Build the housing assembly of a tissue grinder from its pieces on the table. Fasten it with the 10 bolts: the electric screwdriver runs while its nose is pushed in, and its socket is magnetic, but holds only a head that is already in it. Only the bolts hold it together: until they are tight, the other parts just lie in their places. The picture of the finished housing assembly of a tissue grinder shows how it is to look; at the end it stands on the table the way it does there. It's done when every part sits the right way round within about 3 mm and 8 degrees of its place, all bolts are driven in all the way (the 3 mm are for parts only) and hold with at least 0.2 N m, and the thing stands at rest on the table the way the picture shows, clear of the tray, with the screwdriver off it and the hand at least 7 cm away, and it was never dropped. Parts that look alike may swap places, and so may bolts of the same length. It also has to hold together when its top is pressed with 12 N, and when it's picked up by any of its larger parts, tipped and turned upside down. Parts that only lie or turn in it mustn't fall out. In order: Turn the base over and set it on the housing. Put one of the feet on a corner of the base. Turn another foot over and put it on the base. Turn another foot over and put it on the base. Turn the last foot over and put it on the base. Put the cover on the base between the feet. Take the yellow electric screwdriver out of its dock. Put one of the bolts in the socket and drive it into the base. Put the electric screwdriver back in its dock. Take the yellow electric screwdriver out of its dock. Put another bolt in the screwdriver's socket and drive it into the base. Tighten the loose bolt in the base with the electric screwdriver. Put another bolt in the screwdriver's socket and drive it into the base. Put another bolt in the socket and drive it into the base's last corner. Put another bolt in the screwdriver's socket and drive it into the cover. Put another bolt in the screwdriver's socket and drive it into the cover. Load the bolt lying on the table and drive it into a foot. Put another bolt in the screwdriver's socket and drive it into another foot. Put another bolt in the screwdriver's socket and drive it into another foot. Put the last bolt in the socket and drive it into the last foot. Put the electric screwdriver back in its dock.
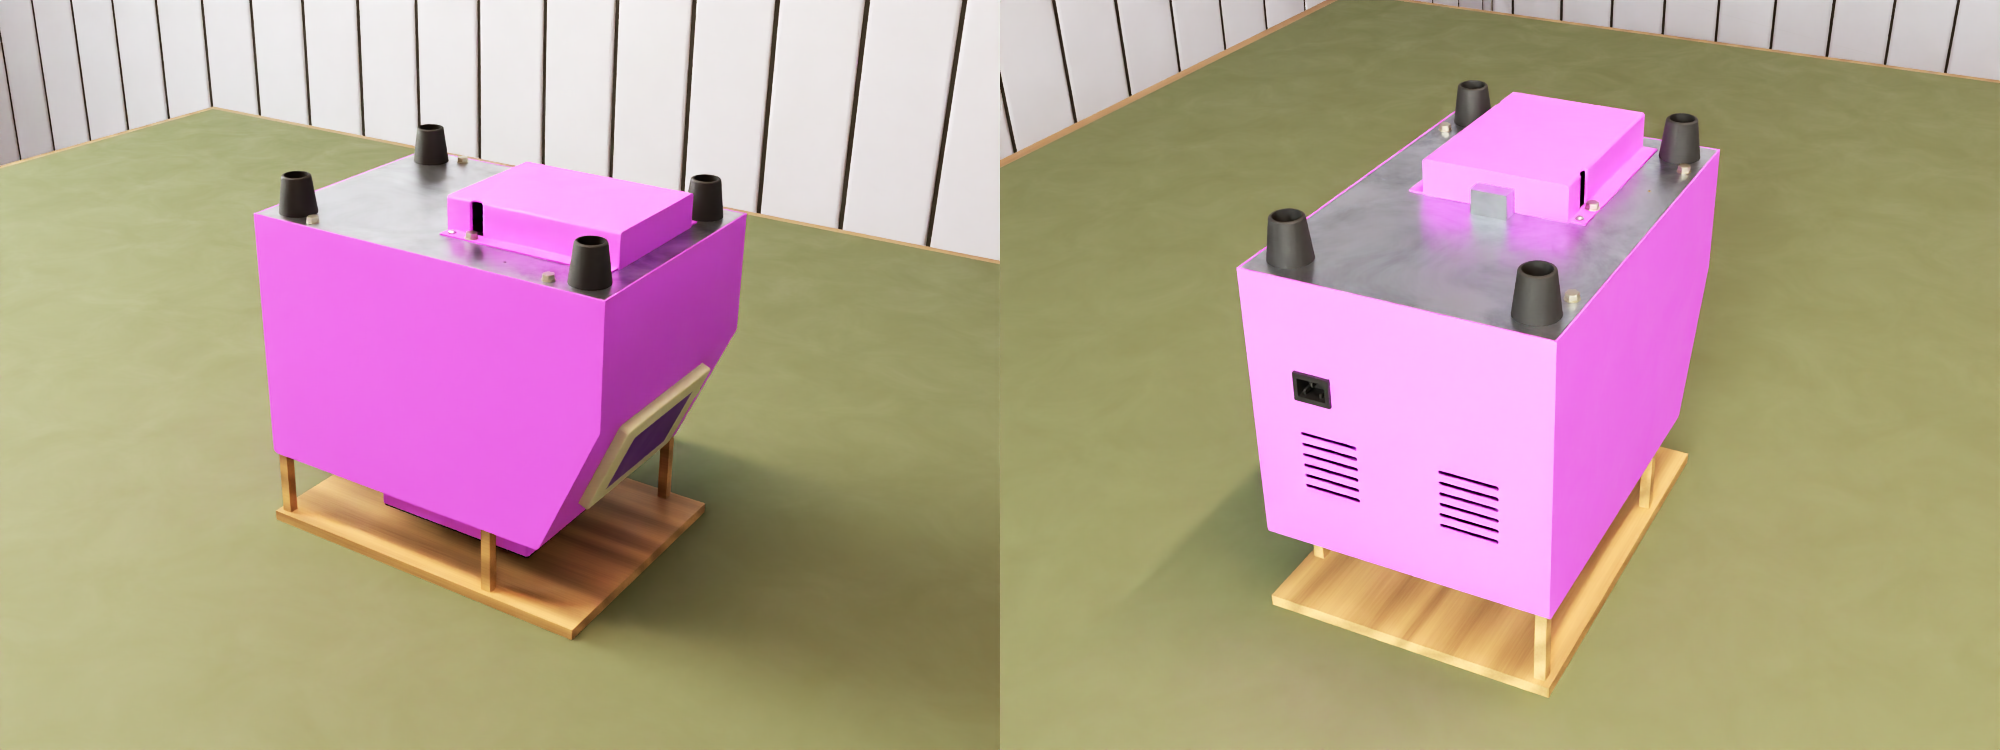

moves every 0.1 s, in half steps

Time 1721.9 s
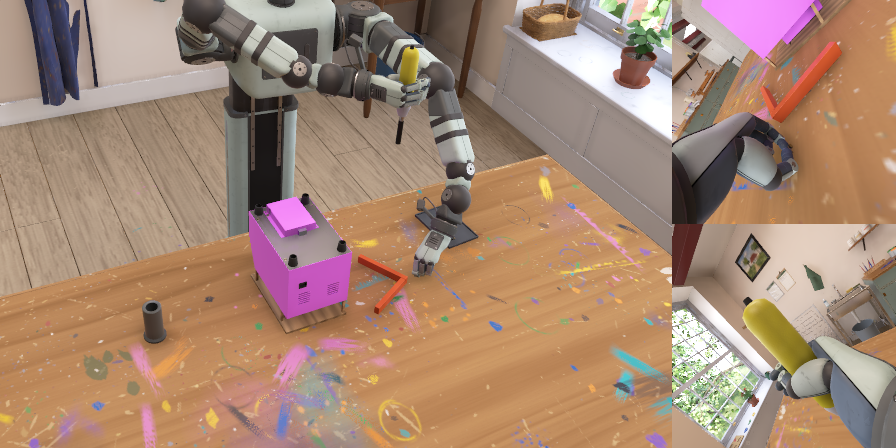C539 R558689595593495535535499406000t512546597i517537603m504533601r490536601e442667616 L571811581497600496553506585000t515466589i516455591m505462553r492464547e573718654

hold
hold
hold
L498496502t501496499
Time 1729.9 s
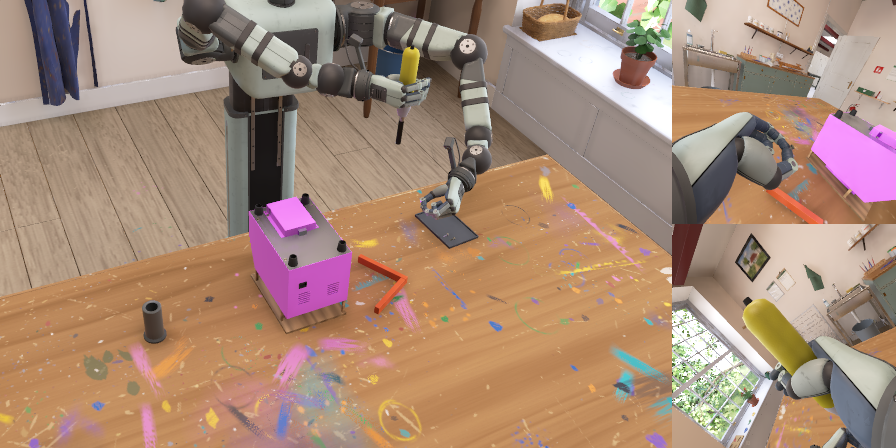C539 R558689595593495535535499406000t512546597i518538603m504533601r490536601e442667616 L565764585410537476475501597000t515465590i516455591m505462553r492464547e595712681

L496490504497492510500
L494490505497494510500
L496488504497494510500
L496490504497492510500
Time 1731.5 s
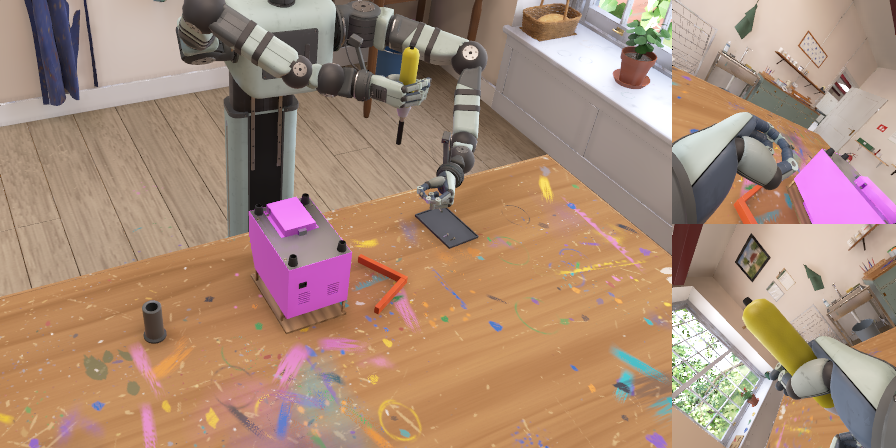C539 R558689595593495535535499406000t512546597i517538603m504533600r490535600e442667616 L563757587411504455455500589000t515465590i516455591m505462553r492464547e598719688

Ri498483490 L494490503495494509500
L494490503495494509500
L496490504493494511500
L496490504493494511500
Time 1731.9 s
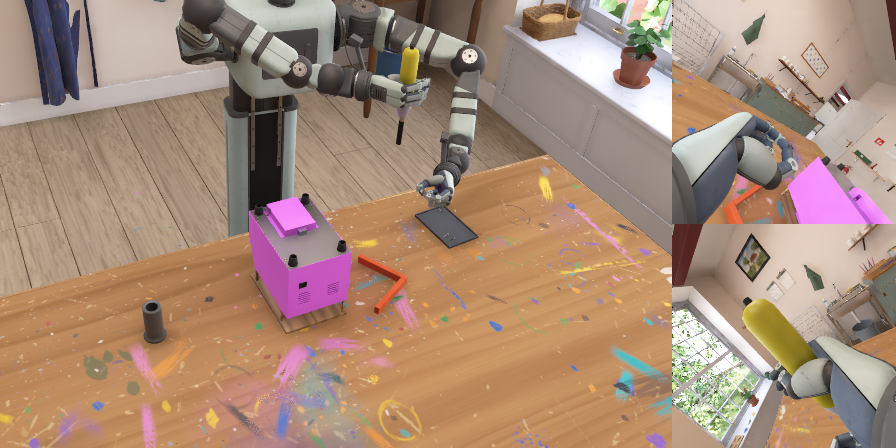C539 R558689595593495535535499406000t512546597i517538603m504533600r490536600e442667616 L563755587413495451451501587000t515465590i516455591m505462553r492464547e598722688

L494490505495494509500
L492490505495492509500
L494490505495492509500
L494492503495494509500
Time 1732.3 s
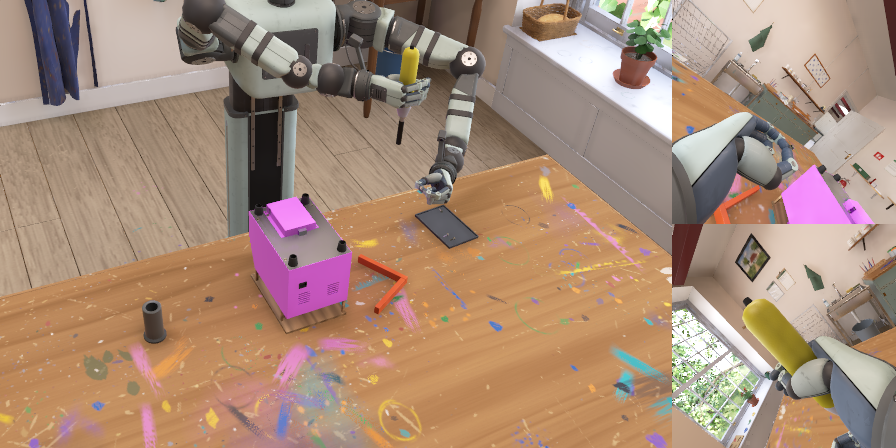C539 R558689595593495535535499406000t512546597i517538603m504533600r490536600e442667616 L563753587416488446446500584000t515465590i516455591m505462553r492464547e597724689

Rr500500501 L494492503493494509500
L494492503495494509500
Rr500499500 L494492503495494509500
Ri498484491r501497498 L494492503495496507500
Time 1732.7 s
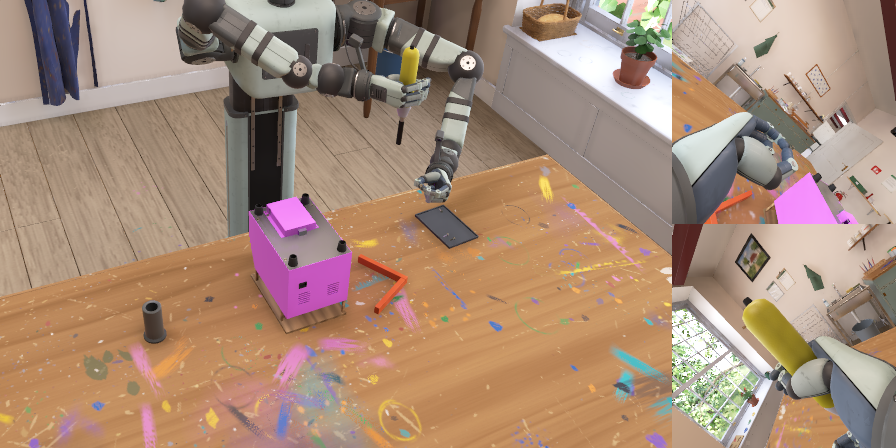C539 R558689595593495535535499406000t512546597i517538603m504533600r490537601e442667616 L562751587420480444442500582000t515465590i516455591m505462553r492464547e597726689

hold
L496496502498498502500
Ri498483490r500499500
Rr500500501
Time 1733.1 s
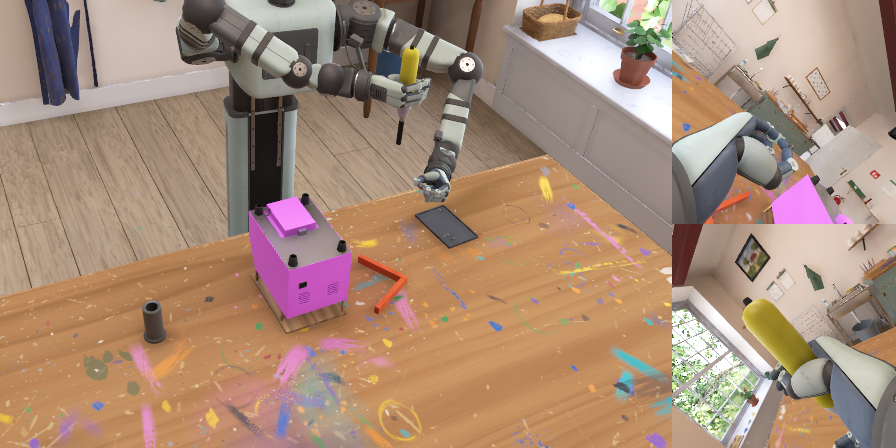C539 R558689595593495535535499406000t512546597i517538603m504533600r490536600e442667616 L562751587421478443442500581000t515465590i516455591m505462553r492464547e597727688

hold
Rr500498499
Ri498484491r501496498
hold
Rr501498499
Ri498483490
hold
Rr500500499
hold
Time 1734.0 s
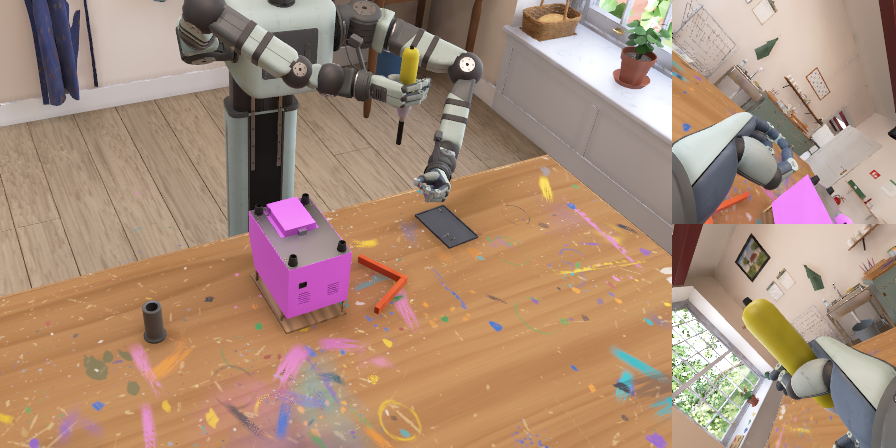C539 R558689595593495535535499406000t512546597i517538603m504533600r491536600e442667616 L562751587421478443442500581000t515465590i516455591m505462553r492464547e597727688

Rt505517490i498484491
hold
Rr499500500
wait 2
Rr501499500
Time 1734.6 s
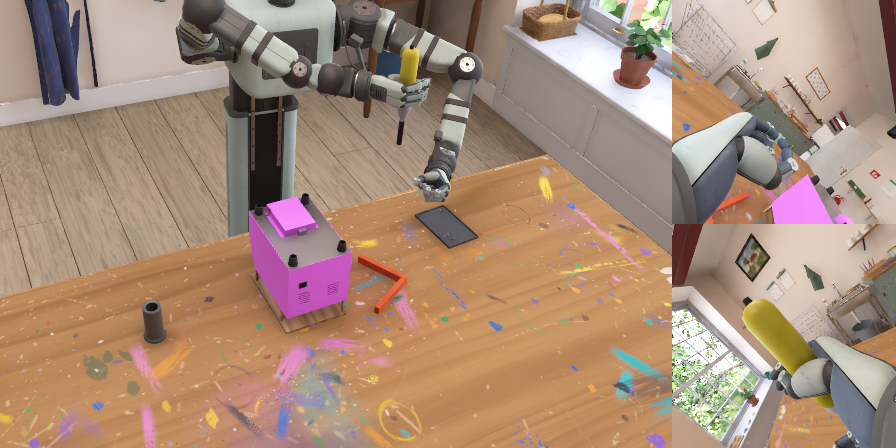C539 R558689595593495535535499406000t512546597i517538603m504533600r490537601e442667616 L562751587421478443442500581000t515465590i516455591m505462553r492464547e597727688

Rr501498500
hold
hold
Ri498483490
hold
hold
Ri498484491
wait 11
Rr500498499
hold
hold
Rr501498499
hold
hold
hold
Rr500499499
hold
hold
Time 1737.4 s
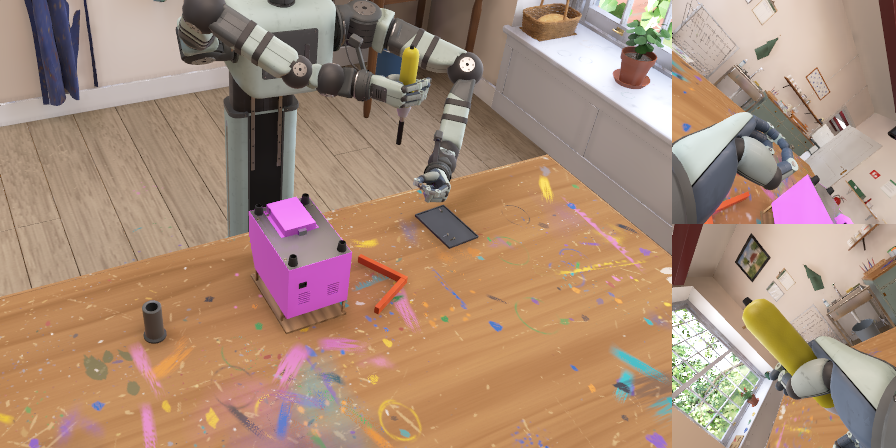C539 R558689595593495535535499406000t512546597i517538603m504533600r490536600e442667616 L562751587421478443442500581000t515465590i516455591m505462553r492464547e597727688

hold
hold
hold
Ri498483490
hold
hold
hold
Ri498484491
Rr500500501
hold
Rr500499500
Rr501497499
Rr501497498
hold
Rr500499499
Ri498483490
hold
hold
hold
Ri498484491
hold
hold
hold
hold
hold
Ri498483490
hold
hold
hold
hold
Ri498484491
hold
Rt505518489
hold
Ri498483490
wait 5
Lt501495498
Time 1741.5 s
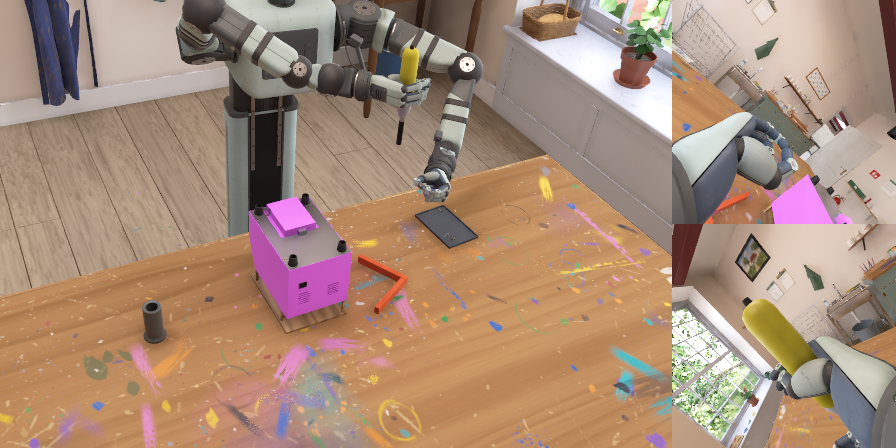C539 R558689595593495535535499406000t511546597i517537603m504533600r490536600e442667616 L562751587421478443442500581000t515465590i516455591m505462553r492464547e597727688

hold
hold
Li501505497
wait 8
Ri498484491
hold
hold
hold
Ri498483490
Rr500500501
hold
Rr500499500
Ri498484491r501496498
hold
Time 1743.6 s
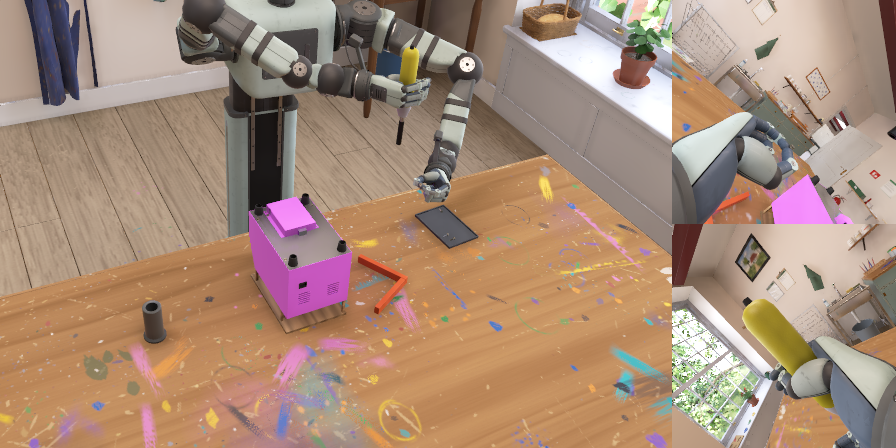C539 R558689595593495535535499406000t511546597i517538603m504533600r490536601e442667616 L562751587421478443442500581000t515465590i516455591m505462553r492464547e597727688

hold
Rr500499500
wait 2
R498500502i498484491r501497498
R502508500
R508522497
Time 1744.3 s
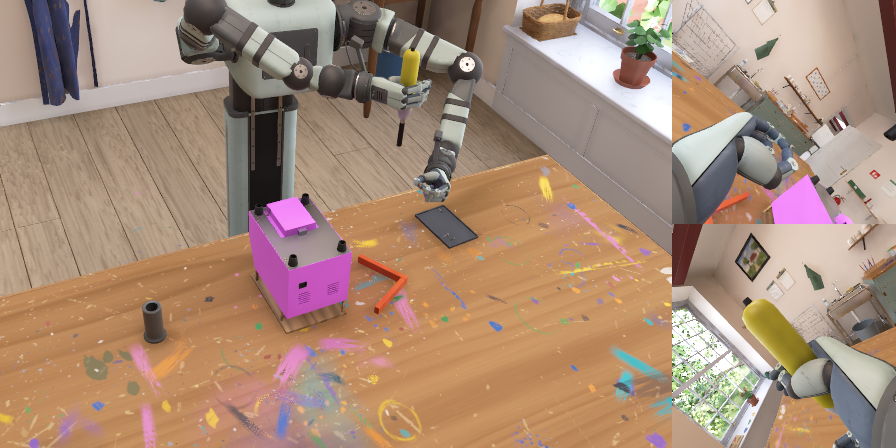C539 R559691594593495535535499407000t512546597i517538603m504533600r490535600e443667616 L562751587421478443442500581000t515465590i516455591m505462553r492464547e597727688

R515538494500498500500
R519548492
R521554490500496500500
R523554489
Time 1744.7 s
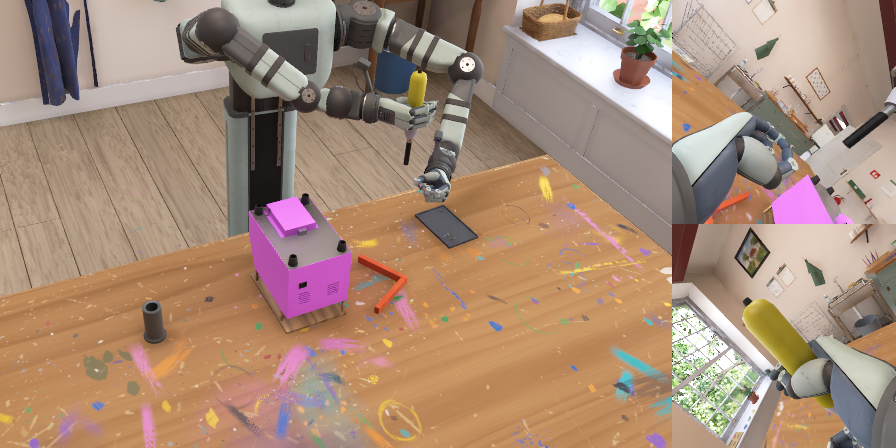C539 R564702592592494538538500407000t512546597i517538603m504533600r490535600e449675612 L562751587421478443442500581000t515465590i516455591m505462553r492464547e597727688

R521550490500498502500
R517544494500498502500
R512530497
R504516498500498500500
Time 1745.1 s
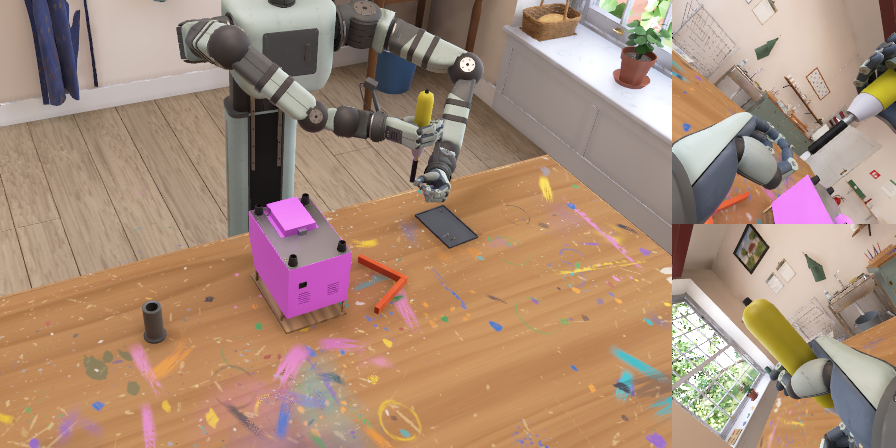C539 R568710590592494539539500408000t512546597i517538603m504533600r490535600e455683610 L562751587421478443442500581000t515465590i516455591m505462553r492464547e597727688

hold
R496498502
hold
hold
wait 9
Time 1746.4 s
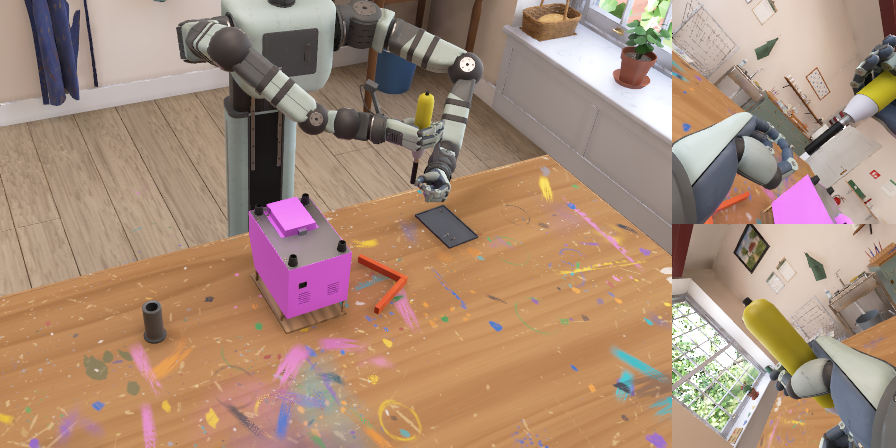C539 R569711590592494539539500408000t512546597i517538603m504533600r490535600e456684610 L562751587421478443442500581000t515465590i516455591m505462553r492464547e597727688

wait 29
Lt501495497
hold
hold
hold
hold
hold
hold
hold
hold
hold
R498498502
R502498504
R509498507
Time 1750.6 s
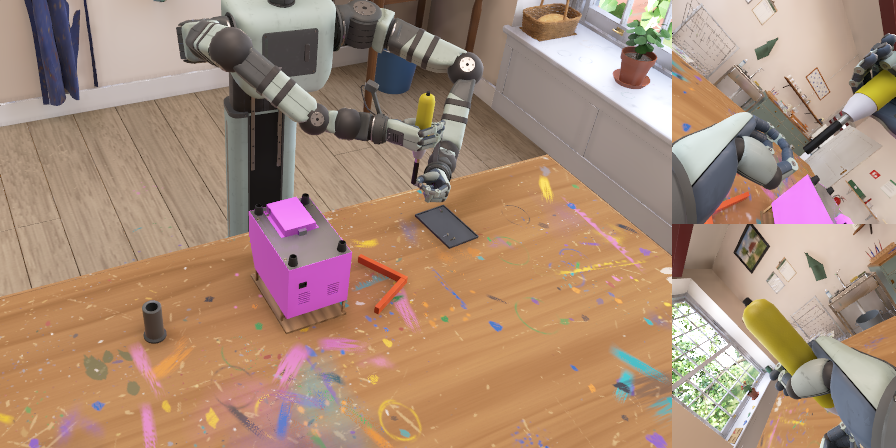C539 R569712590592494539539500408000t512546597i517538603m504533600r490535600e456684610 L562751587421478443442500581000t515465590i516455591m505462553r492464547e597727688

R515498510
R517498510
R513500509
R507500507
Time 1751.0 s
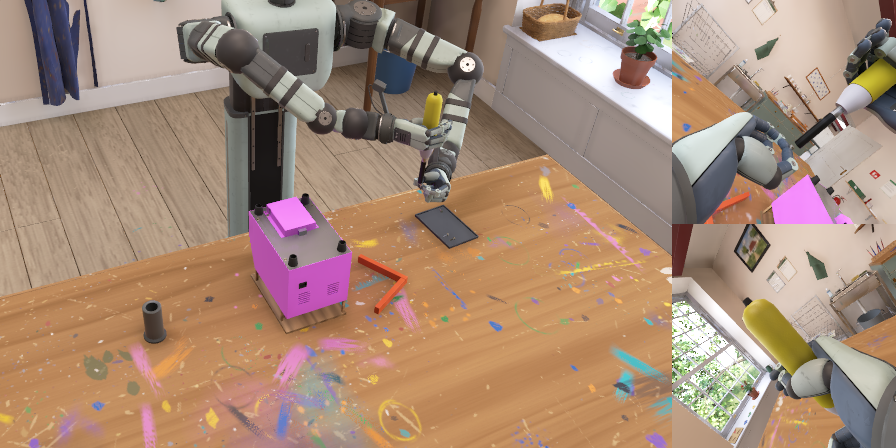C539 R573712592592494539539500408000t512546597i517538603m504533600r490535600e459686611 L562751587421478443442500581000t515465590i516455591m505462553r492464547e597727688

L496496502
hold
hold
hold
hold
hold
R496498502
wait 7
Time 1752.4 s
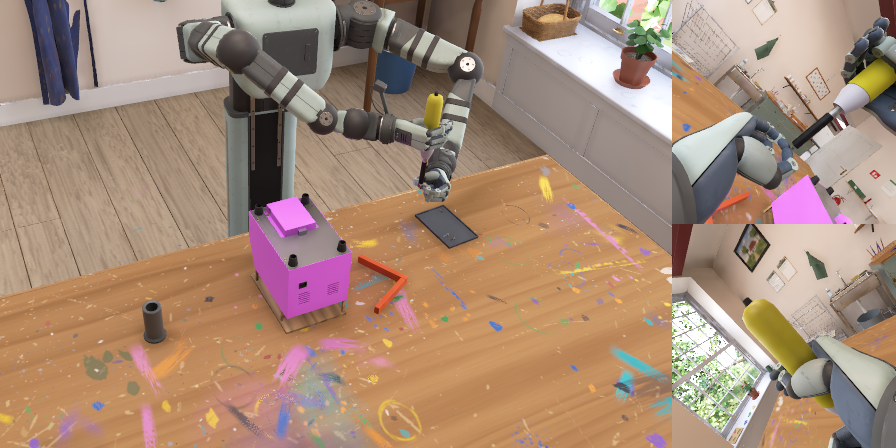C539 R574712592592494539539500408000t512546597i517538603m504533600r490535600e460686611 L562751587421478443442500581000t515465590i516455591m505462553r492464547e597727688

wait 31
R498498502
R498500502
R496500502
hold
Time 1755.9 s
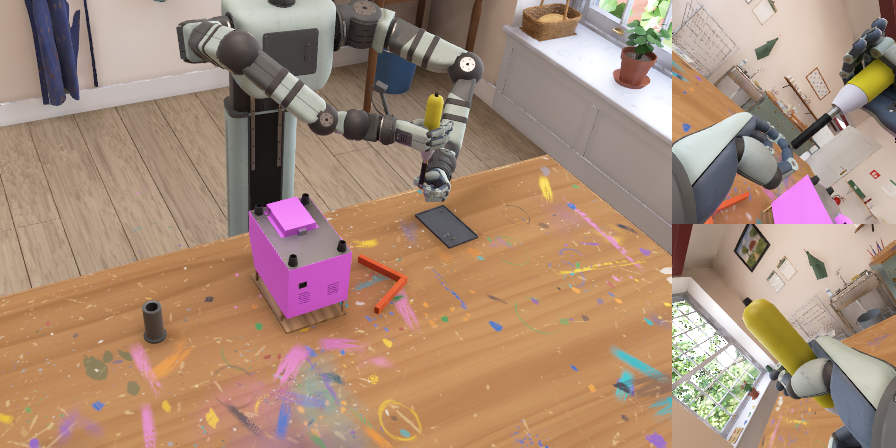C539 R574713592592494539539500408000t512546597i517538603m504533600r490535600e460686611 L562751587421478443442500581000t515465590i516455591m505462553r492464547e597727688

R496498502
R496500502
hold
hold
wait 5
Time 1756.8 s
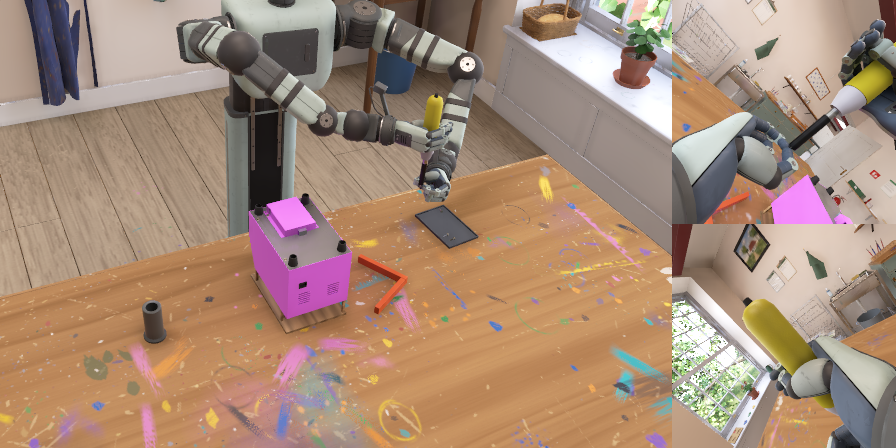C539 R574713592592494539539500408000t512546597i517538603m504533600r490535600e460687611 L562751587421478443442500581000t515465590i516455591m505462553r492464547e597727688

hold
hold
hold
hold
R496498502
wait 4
R496496502
R496494502
R496490502
R496488502
hold
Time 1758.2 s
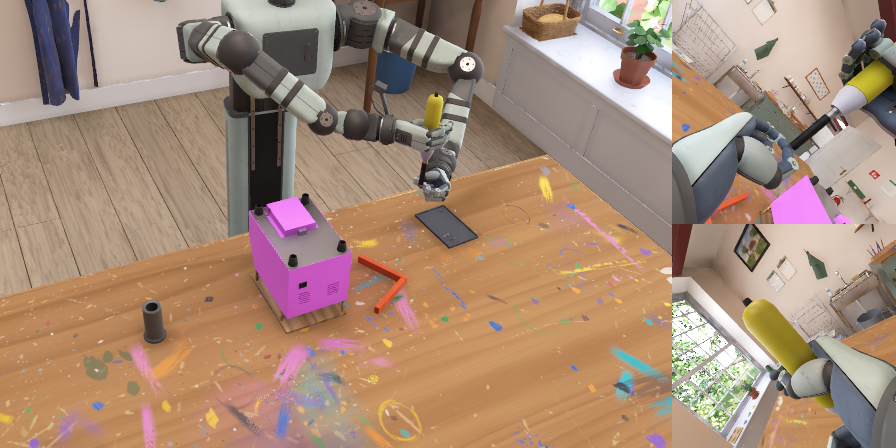C539 R574713592592494539539500408000t511547597i517538603m504533600r490535600e460686611 L562750587421478443442500581000t516465590i516455591m505462553r492464547e597727688

R496490500 Lt500495497
hold
hold
R496496502
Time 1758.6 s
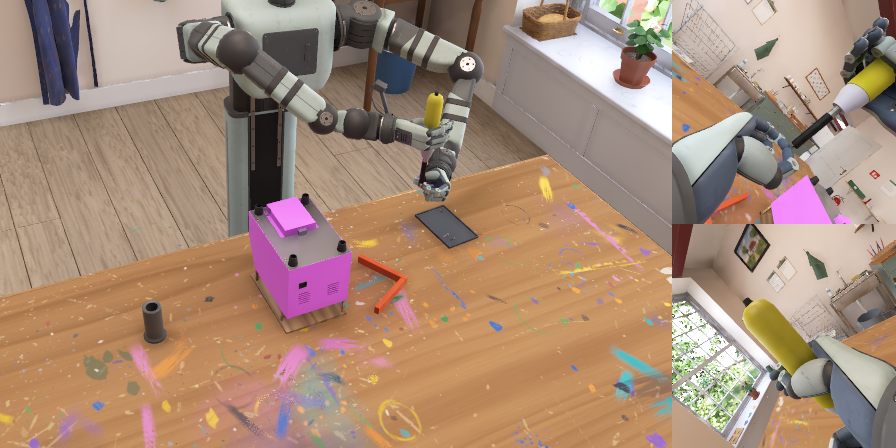C539 R574712592592494539539500408000t511547597i517538603m504533600r490535600e460686611 L562750587421478443442500581000t516466590i516455591m505462553r492464547e597727688

hold
Re497508494
Le498506502
hold
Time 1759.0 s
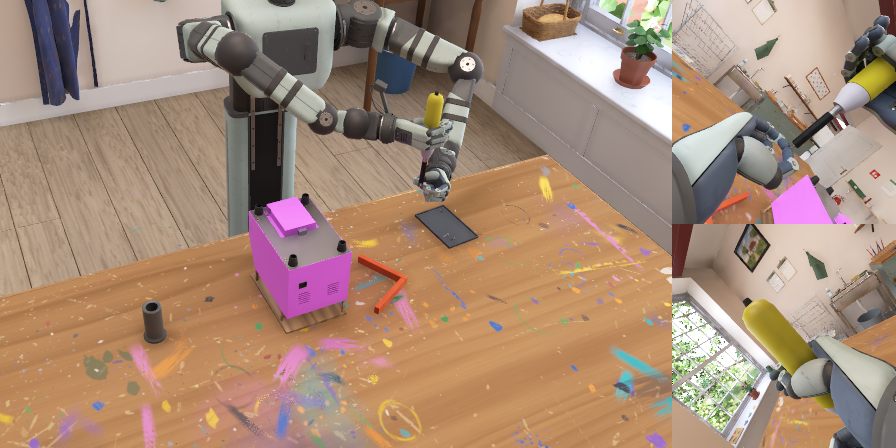C539 R574712592592494539539500408000t511547597i517538603m504533600r490535600e459687610 L562751587421478443442500581000t516466590i516455591m505462553r492464547e597727689

hold
hold
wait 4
Lt499495497
hold
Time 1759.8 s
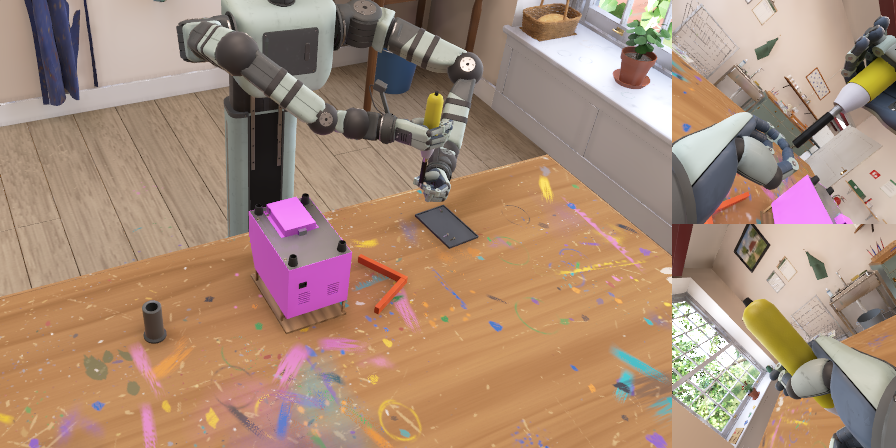C539 R574712592592494539539500408000t511547597i517538603m504533600r490535600e459687610 L562751587421478443442500581000t516466590i516455591m505462553r492464547e597727689

hold
hold
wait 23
Lt500496497i501504498
Lt500498499i500502499
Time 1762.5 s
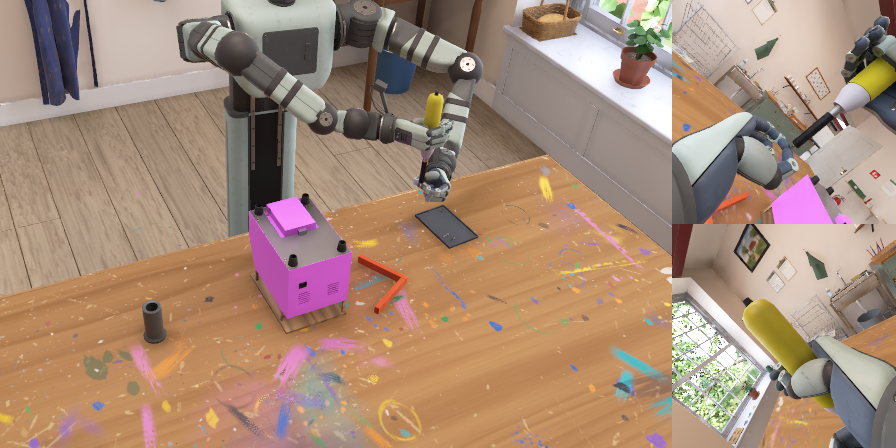C539 R574712592592494539539500408000t511547597i517538603m504533600r490535600e459687610 L562751587421478443442500581000t515466590i516455591m505462553r492464547e597727689

Lt500501500i500499500
hold
Lt500501500i500499500
Lt500502500i500498500
Lt500504500i499497500m500500502r500501502
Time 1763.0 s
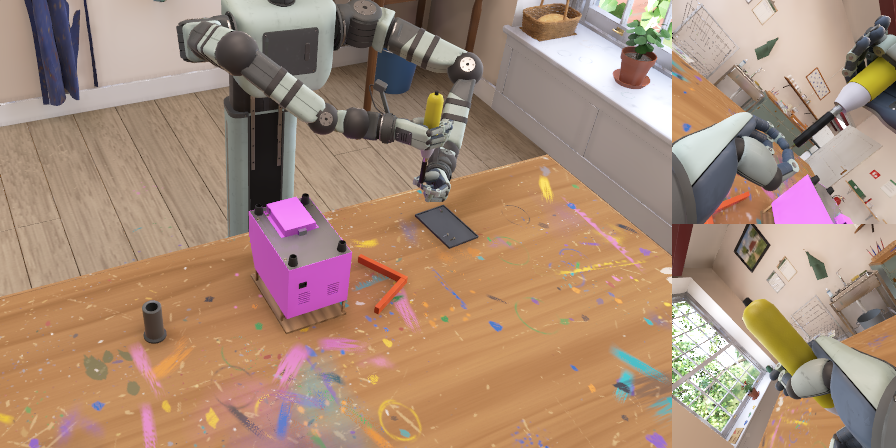C539 R574712592592494539539500408000t511547597i517538603m504533600r490535600e459687610 L562751588421478443442500581000t515468590i516453591m505462553r492464547e597727689

Lt500506500i499494500m500501505r500502505
Lt500505500m500501506r500502505
Lm500502504r500501505
Lt500502501m500501503r500500504
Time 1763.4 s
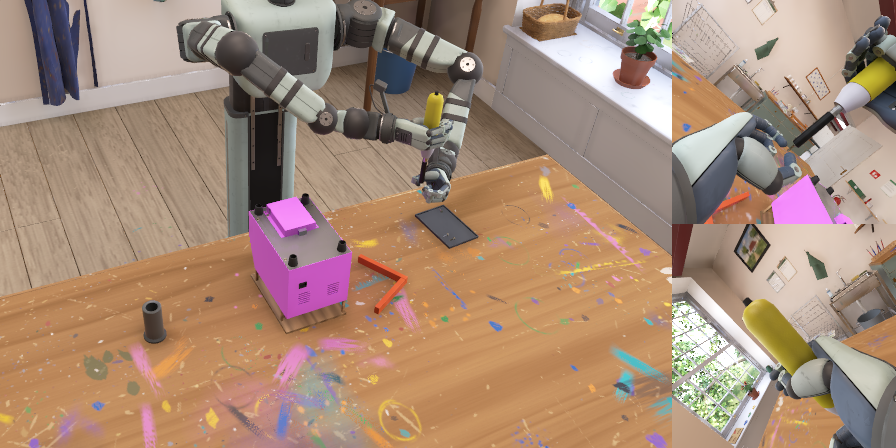C539 R574712592592494539539500408000t511547597i517538603m504533600r490535600e459687610 L562751587421478443442500581004t515473590i515448591m505464559r492466553e597727689

Lm500500502r500500503
Lm500500502
hold
Lm500499501
L498498502m500499501
L500500504m500499501
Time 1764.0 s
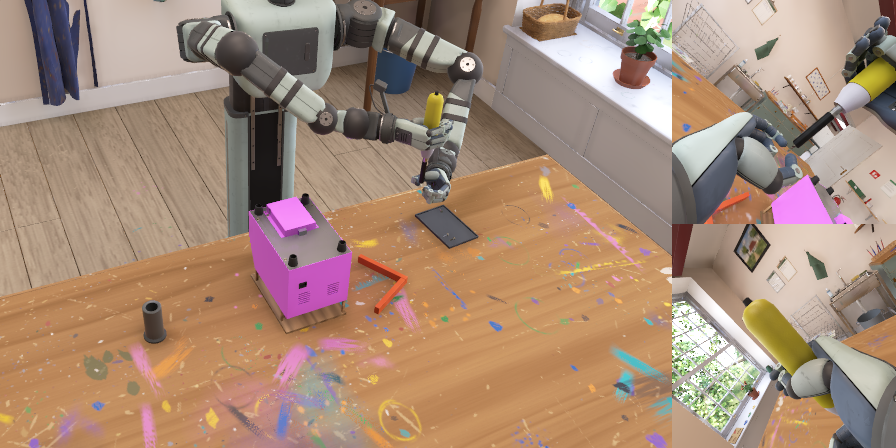C539 R574712592592494539539500408000t511547597i517538603m504533600r490535600e459687610 L562751588421478443442500581006t515474591i515447591m505464562r492466555e597727689

L507502509
L514502515
L516502516
L514502515
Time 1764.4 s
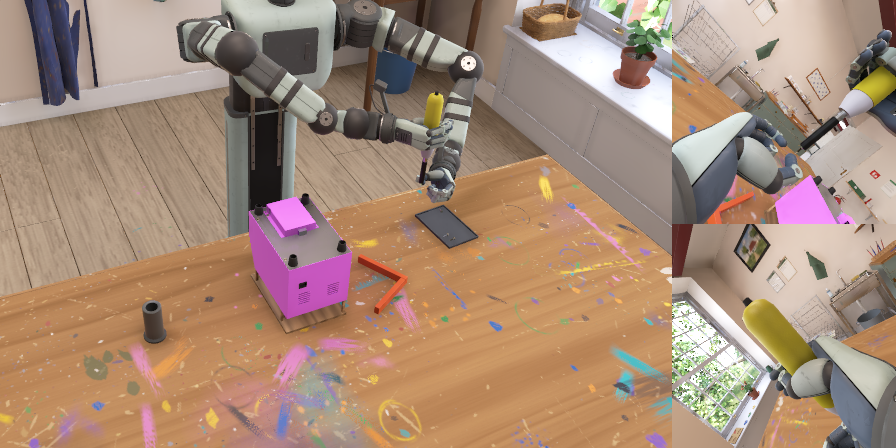C539 R574712592592494539539500408000t511547597i517538603m504533600r490535600e459687610 L565752590421478443442500581006t515474591i515447591m505463562r492466555e597727691

L507500507
hold
L496498502
L496498502
hold
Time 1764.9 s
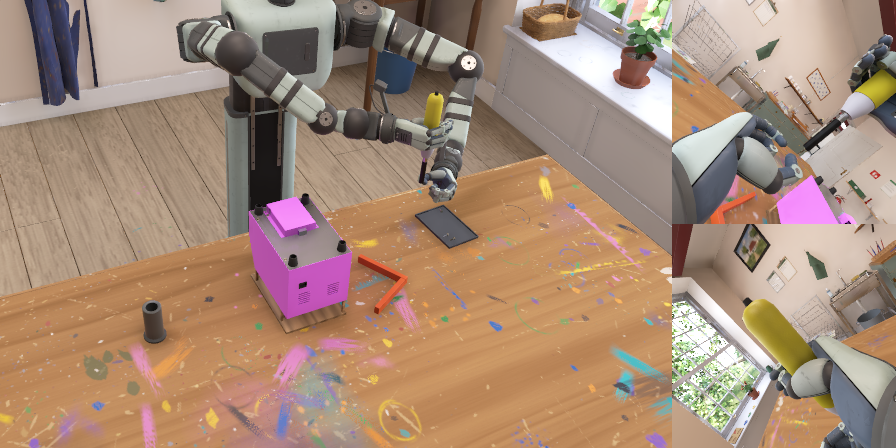C539 R574712592592494539539500408000t511547597i517538603m504533600r490535600e459687610 L566752591421478443442500581006t515474591i515447591m505463562r492466555e598727692

hold
hold
hold
hold
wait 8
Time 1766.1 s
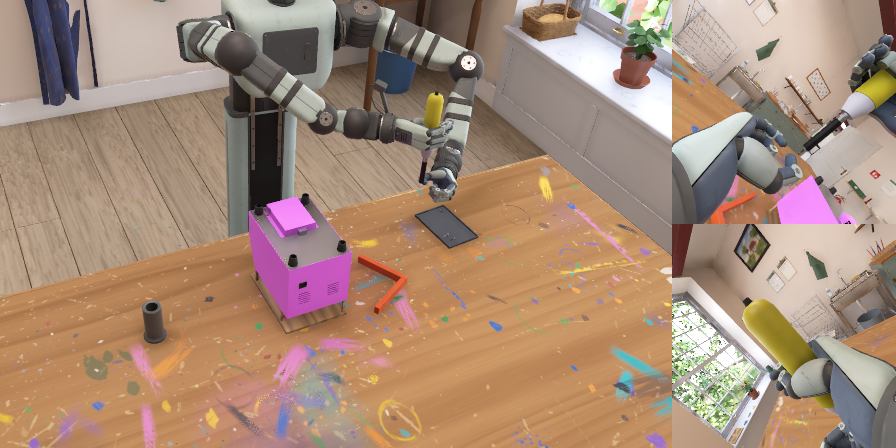C539 R574712592592494539539500408000t511547597i517538603m504533600r490535600e459687610 L566752591421478443442500581006t515474591i515447591m505463562r492466555e598727692

hold
hold
hold
hold
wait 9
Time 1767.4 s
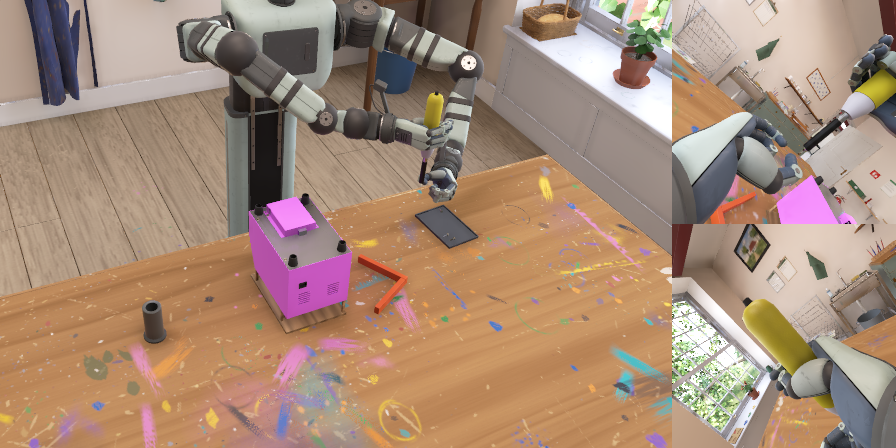C539 R574712592592494539539500408000t511547597i517538603m504533600r490535600e459687610 L566752591421478443442500581006t515474591i515447591m505463562r492466555e598727692

hold
hold
hold
hold
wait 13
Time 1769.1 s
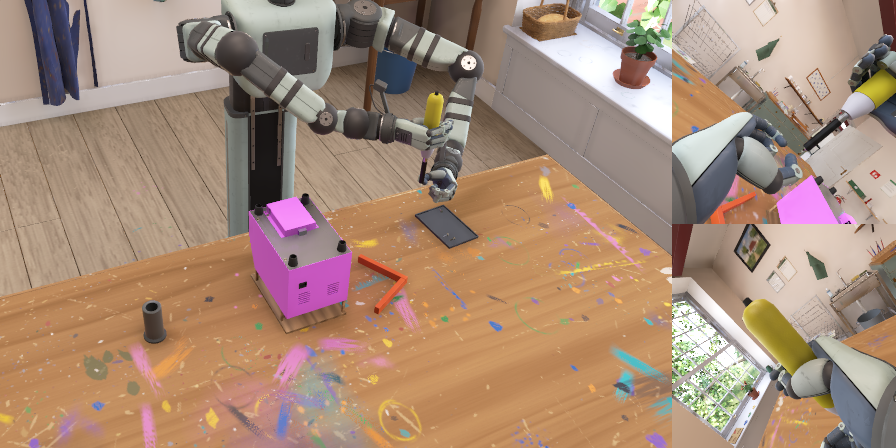C539 R574712592592494539539500408000t511547597i517538603m504533600r490535600e459687610 L566752591421478443442500581006t515474591i515447591m505463562r492466555e598727692

hold
hold
hold
hold
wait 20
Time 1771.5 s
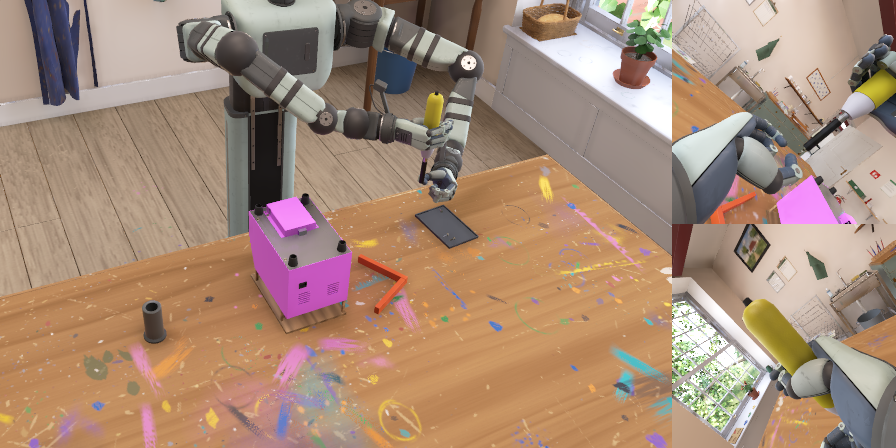C539 R574712592592494539539500408000t511547597i517538603m504533600r490535600e459687610 L566752591421478443442500581006t515474591i515447591m505463562r492466555e598727692

hold
hold
hold
hold
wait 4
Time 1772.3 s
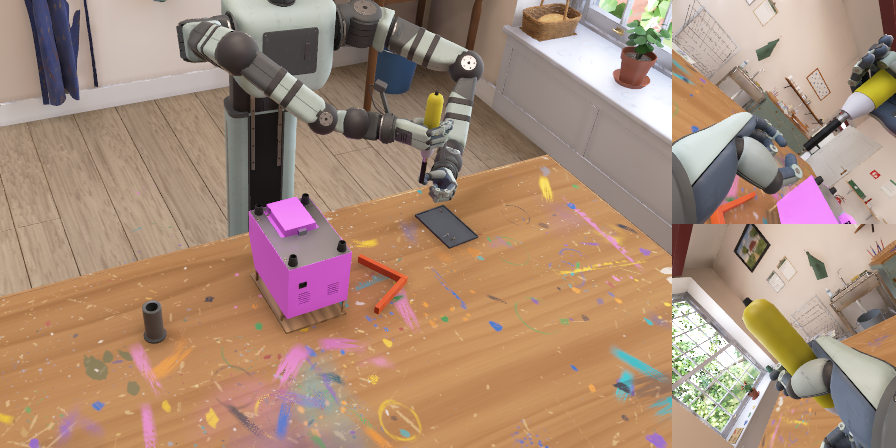C539 R574712592592494539539500408000t511547597i517538603m504533600r490535600e459687610 L566752591421478443442500581006t515474591i515447591m505463562r492466555e598727692

hold
hold
hold
hold
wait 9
